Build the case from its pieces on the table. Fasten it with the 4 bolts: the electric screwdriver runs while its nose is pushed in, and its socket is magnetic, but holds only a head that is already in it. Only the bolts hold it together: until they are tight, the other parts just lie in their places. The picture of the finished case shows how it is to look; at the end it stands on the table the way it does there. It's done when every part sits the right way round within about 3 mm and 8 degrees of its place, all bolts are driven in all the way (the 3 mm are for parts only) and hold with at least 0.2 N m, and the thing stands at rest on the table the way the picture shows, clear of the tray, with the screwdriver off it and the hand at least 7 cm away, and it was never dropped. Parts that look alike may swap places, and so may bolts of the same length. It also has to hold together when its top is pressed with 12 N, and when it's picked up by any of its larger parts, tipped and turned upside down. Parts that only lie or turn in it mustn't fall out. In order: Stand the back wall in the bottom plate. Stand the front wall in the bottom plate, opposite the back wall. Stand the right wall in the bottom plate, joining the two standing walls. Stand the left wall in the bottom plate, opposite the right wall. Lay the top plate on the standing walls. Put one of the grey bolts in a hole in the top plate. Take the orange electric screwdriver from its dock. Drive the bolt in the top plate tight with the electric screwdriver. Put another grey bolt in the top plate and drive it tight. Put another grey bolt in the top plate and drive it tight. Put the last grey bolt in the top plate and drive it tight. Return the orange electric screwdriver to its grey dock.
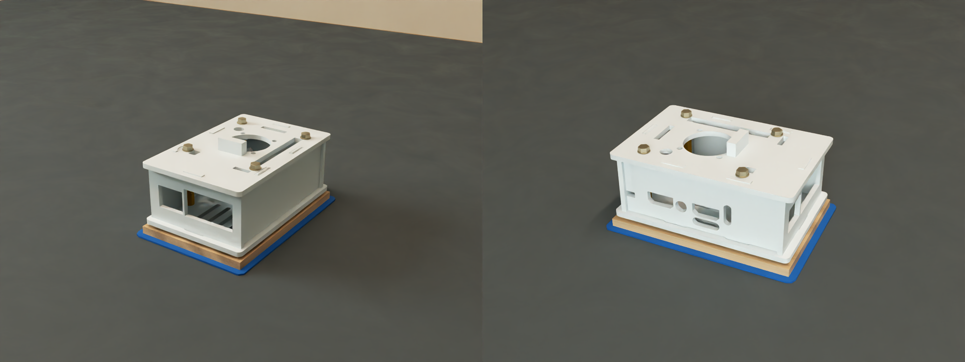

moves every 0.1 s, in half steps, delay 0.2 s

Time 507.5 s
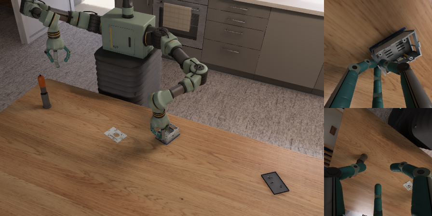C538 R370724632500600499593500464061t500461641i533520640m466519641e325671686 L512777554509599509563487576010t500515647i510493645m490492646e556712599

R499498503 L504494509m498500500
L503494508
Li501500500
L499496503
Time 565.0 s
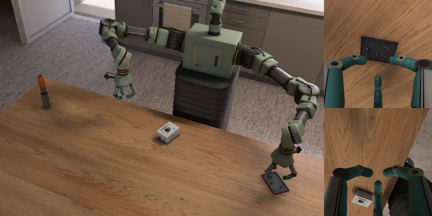C538 R460754599500600500565500576026t500479632i518510632m482510632e435686665 L639772491500600500585500447055t500536638i531483637m469483637e673705553

L532542483500420500500t500489494i485508492m515508492
L536546482500410500500t500488491i485509487m515508487
L533544485499416498500t500492494i492505493m508504493
L527536486499428498500t500488494i489507493m511506493
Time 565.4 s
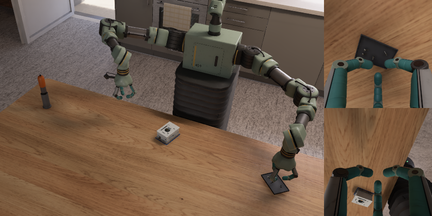C538 R460754599500600500565500576026t500479632i518510632m482510632e435686665 L643777489500600500597500477020t500522631i514492629m486492629e672709552

L520526491499448498500t500493499i495503499m505503499
L515516494500464500500t500501503i502498504m498499504
Lt500509507i509492508m491494508
L504502499500490500500t500510507i510492508m489494508
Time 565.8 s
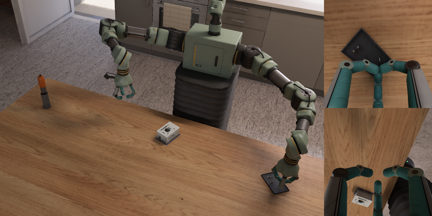C538 R460754599500600500565500576026t500479632i518510632m482510632e435686665 L647783486500600500599500514001t500510625i508498625m493496625e671713552

L501500502
hold
Lt500501500
Li501499500
